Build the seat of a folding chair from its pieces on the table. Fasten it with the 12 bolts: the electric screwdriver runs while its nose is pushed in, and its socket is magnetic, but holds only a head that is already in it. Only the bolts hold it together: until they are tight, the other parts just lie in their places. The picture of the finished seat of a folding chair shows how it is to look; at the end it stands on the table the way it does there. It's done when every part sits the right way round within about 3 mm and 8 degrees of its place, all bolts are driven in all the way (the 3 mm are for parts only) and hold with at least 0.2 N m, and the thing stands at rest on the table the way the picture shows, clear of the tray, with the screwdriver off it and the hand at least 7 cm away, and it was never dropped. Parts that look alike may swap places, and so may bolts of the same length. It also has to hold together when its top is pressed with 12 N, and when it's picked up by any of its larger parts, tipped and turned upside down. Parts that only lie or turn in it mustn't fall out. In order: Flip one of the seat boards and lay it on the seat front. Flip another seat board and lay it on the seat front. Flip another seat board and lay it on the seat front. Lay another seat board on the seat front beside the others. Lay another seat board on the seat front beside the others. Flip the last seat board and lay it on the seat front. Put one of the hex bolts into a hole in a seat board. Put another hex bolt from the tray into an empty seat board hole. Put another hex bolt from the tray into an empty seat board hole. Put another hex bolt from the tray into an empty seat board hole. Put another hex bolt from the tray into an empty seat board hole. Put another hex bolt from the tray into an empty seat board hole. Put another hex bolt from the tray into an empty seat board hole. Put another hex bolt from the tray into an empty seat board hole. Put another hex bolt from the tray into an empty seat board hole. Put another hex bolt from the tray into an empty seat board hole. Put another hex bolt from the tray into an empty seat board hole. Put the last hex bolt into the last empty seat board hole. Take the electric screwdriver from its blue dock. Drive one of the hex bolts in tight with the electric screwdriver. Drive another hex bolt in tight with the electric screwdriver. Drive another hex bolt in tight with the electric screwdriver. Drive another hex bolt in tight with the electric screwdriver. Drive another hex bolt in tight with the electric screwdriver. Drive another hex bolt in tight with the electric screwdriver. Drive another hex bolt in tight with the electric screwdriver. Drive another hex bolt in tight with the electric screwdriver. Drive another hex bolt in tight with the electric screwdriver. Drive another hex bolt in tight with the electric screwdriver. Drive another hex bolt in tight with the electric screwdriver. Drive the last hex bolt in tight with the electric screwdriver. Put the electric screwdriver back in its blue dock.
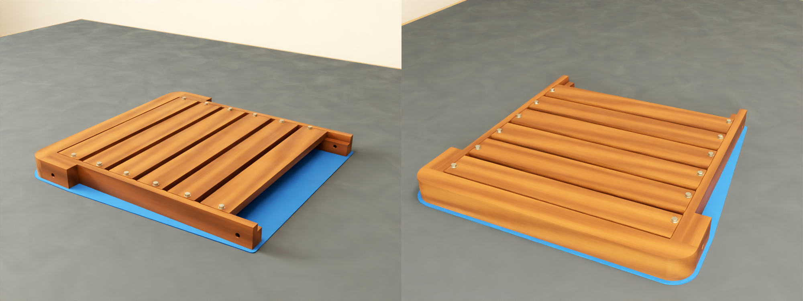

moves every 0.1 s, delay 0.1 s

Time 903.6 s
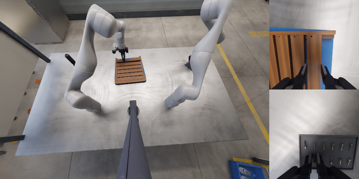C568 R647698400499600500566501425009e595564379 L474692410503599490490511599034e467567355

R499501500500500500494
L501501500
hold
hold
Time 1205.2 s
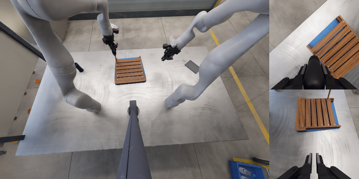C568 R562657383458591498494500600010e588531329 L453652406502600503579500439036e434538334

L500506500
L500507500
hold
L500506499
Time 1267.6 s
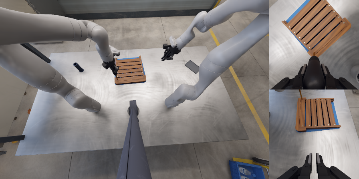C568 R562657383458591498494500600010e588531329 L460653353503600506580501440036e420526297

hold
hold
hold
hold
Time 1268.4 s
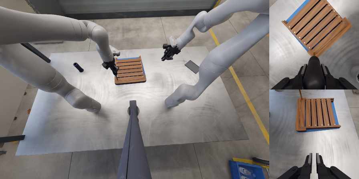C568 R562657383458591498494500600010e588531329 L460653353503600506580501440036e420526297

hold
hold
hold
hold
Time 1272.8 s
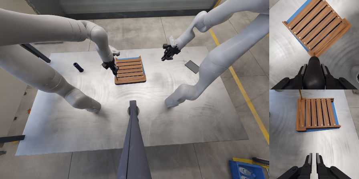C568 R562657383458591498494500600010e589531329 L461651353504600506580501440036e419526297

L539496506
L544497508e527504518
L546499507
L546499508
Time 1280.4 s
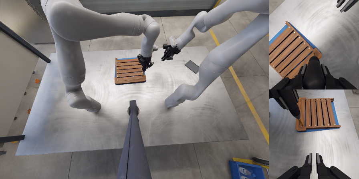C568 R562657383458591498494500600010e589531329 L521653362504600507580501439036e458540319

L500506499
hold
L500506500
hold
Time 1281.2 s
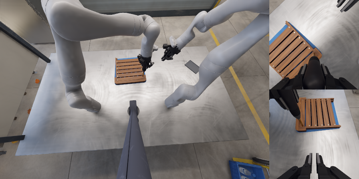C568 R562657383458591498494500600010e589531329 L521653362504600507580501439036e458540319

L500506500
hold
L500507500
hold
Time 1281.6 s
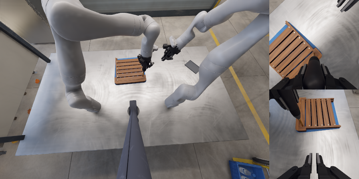C568 R562657383458591498494500600010e589531329 L521653362504600507580501439036e458540319

hold
hold
L500507499
hold
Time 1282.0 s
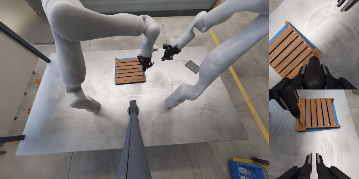C568 R562657383458591498494500600010e589531329 L521653362504600507580501439036e458540319

hold
L500507500
hold
hold
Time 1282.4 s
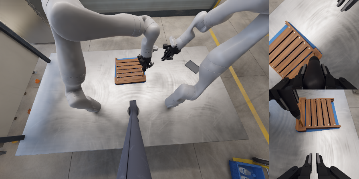C568 R562657383458591498494500600010e589531329 L521653362504600507580501439036e458540319

hold
hold
hold
hold
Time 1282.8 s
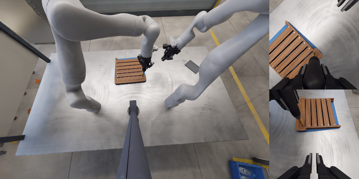C568 R562657383458591498494500600010e589531329 L521654362504600507580501439036e458540319

hold
hold
L500507500
hold
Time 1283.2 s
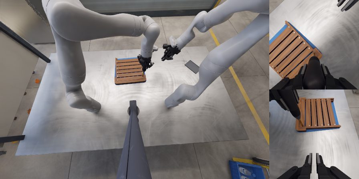C568 R562657383458591498494500600010e589531329 L521654362504600507580501439036e458540319

hold
hold
hold
hold
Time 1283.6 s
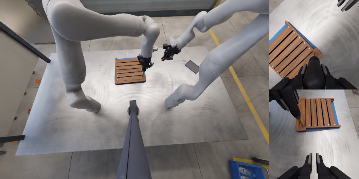C568 R562657383458591498494500600010e589531329 L521654362504600507580501439036e458540319

hold
hold
L500507500
hold
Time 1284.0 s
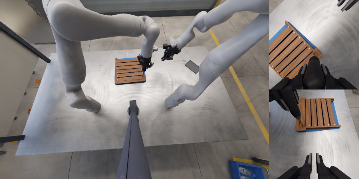C568 R562657383458591498494500600010e589531329 L521654362504600507580501439036e458540319

hold
hold
L499506500
hold
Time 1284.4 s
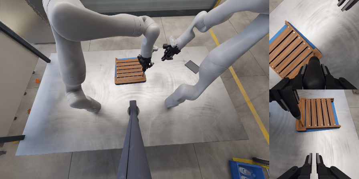C568 R562657383458591498494500600010e589531329 L521654362504600507580501439036e458540319

hold
hold
hold
hold
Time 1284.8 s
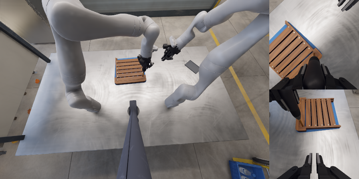C568 R562657383458591498494500600010e589531329 L521654362504600507580501439036e458540319

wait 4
L499505499
L499502500
L499498500
L499493501
L499490505
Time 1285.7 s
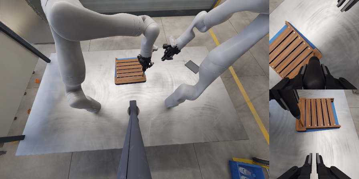C568 R562657383458591498494500600010e589531329 L520653362504600507580501439036e457539319

L498487516
L498489525
L497496524
L498498518
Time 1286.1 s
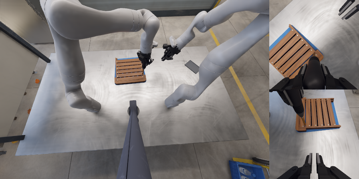C568 R562657383458591498494500600010e588531329 L520649369504600507580501439036e457541322

L499498510
hold
hold
hold
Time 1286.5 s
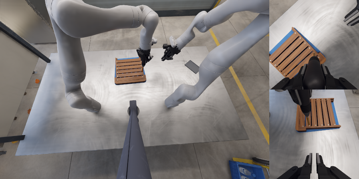C568 R562657383458591498494500600010e588531329 L519649373504600507580501439036e457541324

hold
L500499500
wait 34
L499501500
L499503500
L500505500
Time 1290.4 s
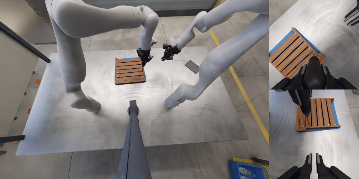C568 R562657383458591498494500600010e589531329 L519650373504600507580501439036e457541324

L500506500
L500506499
L500505499
L500505500500500500500
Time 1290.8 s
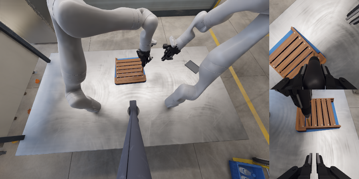C568 R562657383458591498494500600010e589531329 L519652373505600507580501439036e458541324

L500506500
L500506500
L500506500
L499507499
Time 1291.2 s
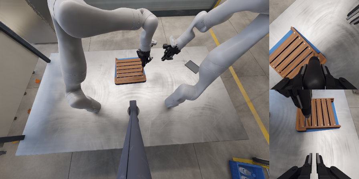C568 R562657383458591498494500600010e589531329 L519652373504600507580501439036e458542324

L499507499
L499507500
hold
hold
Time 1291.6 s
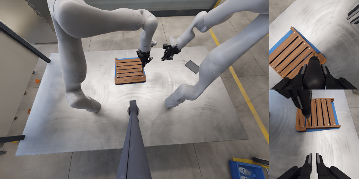C568 R562657383458591498494500600010e589531329 L519653373505600507580501439036e458542324

hold
L500507500
hold
hold
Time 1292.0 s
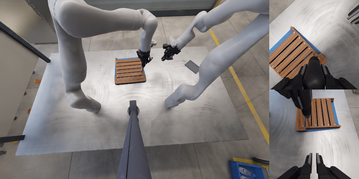C568 R562657383458591498494500600010e589531329 L519653373504600507580501440036e458542325

hold
hold
hold
hold
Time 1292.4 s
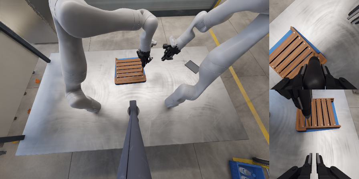C568 R562657383458591498494500600010e589531329 L519653373504600507580501439036e458542325

hold
L499507499
hold
hold
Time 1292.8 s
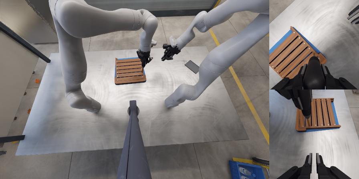C568 R562657383458591498494500600010e589531329 L519653373505600507580501440036e458542324

L500507500
hold
hold
L499507499
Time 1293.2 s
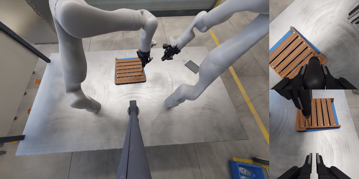C568 R562657383458591498494500600010e589531329 L519653373504600507580501440036e458542325

hold
hold
L500507500
hold
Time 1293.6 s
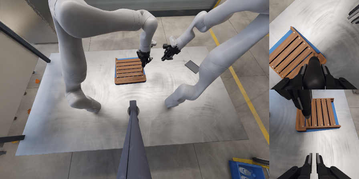C568 R562657383458591498494500600010e589531329 L519653373505600507580501440036e458542324

hold
hold
hold
hold
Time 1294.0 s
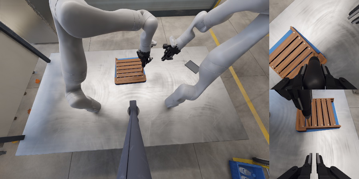C568 R562657383458591498494500600010e589531329 L519654373504600507580501440036e459542325

hold
hold
hold
hold
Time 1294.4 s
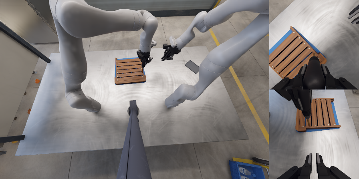C568 R562657383458591498494500600010e589531329 L519654373504600507580501440036e459542325

hold
hold
L499507500
hold
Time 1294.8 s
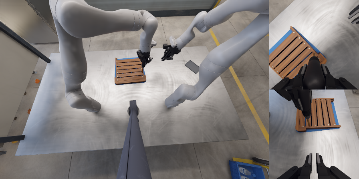C568 R562657383458591498494500600010e589531329 L519654373504600507580501440036e459542325

hold
hold
hold
hold
